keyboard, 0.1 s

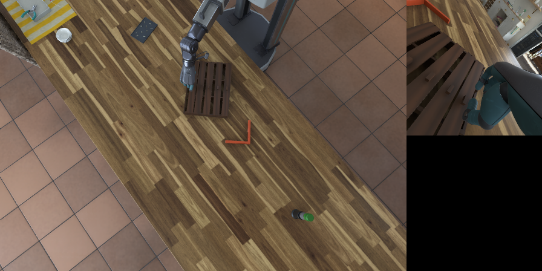R -83 1357 572, 1 100 2, -13 2 -99, 5, tips 17 31 102, 18 67 103, 7 34 83, -9 30 75, -17 32 67. Base. Camera 1434, -2 98 21, 100 2 0

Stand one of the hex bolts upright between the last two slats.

> z2 thumb 0 -4 2 index -1 1 2 middle 1 2 6 ring 0 2 6 little -3 1 5
